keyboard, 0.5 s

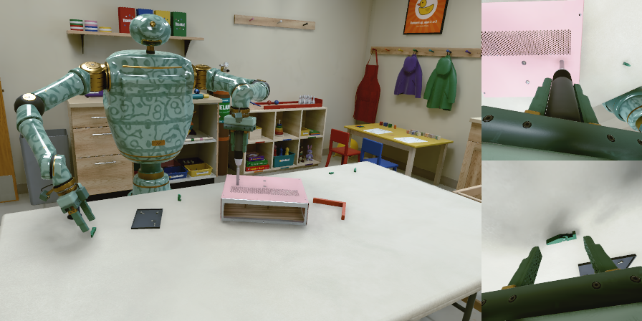R -476 559 1055, 40 91 5, -14 0 99, 67. L 8 357 1303, 1 100 -1, -96 1 29, 33. Base. Camera 600, 1 30 95, 100 -4 0

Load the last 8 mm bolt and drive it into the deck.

L> f5 x33
